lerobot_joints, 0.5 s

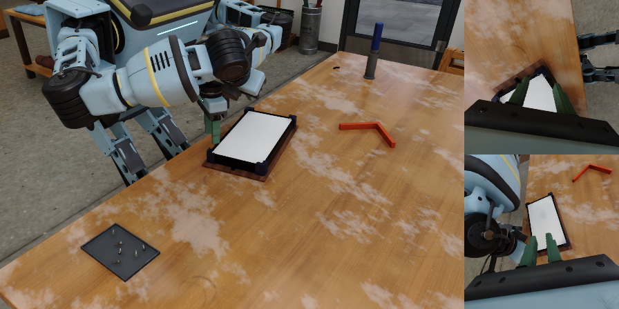R joints 114 44 -70 90 -52 85 -48, 510 -138 249, -26 68 -69, 97 19 -19, 18. L joints 116 -8 -90 87 86 -90 153, 399 -133 94, -1 -1 -100, -84 53 0, 47. Torso joints 357. Base. Camera 1006 -859 645, -50 67 -55, 80 59 0
{"right_j1.pos": 114.4, "right_j2.pos": 44.2, "right_j3.pos": -69.8, "right_j4.pos": 89.6, "right_j5.pos": -52.4, "right_j6.pos": 85.0, "right_j7.pos": -48.0, "right_grip.pos": 17, "left_j1.pos": 116.1, "left_j2.pos": -7.8, "left_j3.pos": -90.0, "left_j4.pos": 87.2, "left_j5.pos": 85.7, "left_j6.pos": -90.4, "left_j7.pos": 152.6, "left_grip.pos": 43, "t1.pos": 356.7, "forward.pos": 0.0, "left.pos": 0.0, "turn_left.pos": 0.0}

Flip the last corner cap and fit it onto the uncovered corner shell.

{"right_j1.pos": 114.5, "right_j2.pos": 44.0, "right_j3.pos": -69.8, "right_j4.pos": 89.7, "right_j5.pos": -52.5, "right_j6.pos": 84.9, "right_j7.pos": -47.9, "right_grip.pos": 17, "left_j1.pos": 116.1, "left_j2.pos": -7.6, "left_j3.pos": -89.9, "left_j4.pos": 87.5, "left_j5.pos": 85.7, "left_j6.pos": -90.4, "left_j7.pos": 152.6, "left_grip.pos": 43, "t1.pos": 356.7, "forward.pos": 0.0, "left.pos": 18.4, "turn_left.pos": 0.0}
